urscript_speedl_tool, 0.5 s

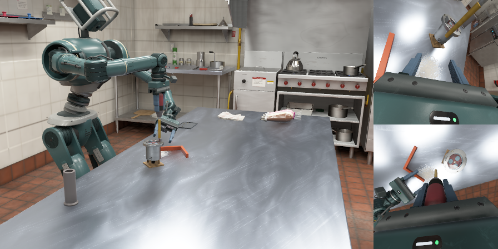R -116 317 1609, 2 100 -1, -43 0 -90, 36. L -107 473 1693, -16 46 -87, -92 -38 -3, 68. Base. Camera 553, 0 24 97, 100 -1 0

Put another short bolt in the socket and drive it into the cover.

speedl(in_tool([0.000, 0.000, 0.000, 0.00, 0.00, 0.00]), a=5) # right
rq_move(255) # right
speedl(in_tool([-0.094, -0.050, -0.203, 0.30, -0.30, -1.03]), a=5) # left
rq_move(122) # left
set_base([0.000, 0.000, 0.000])
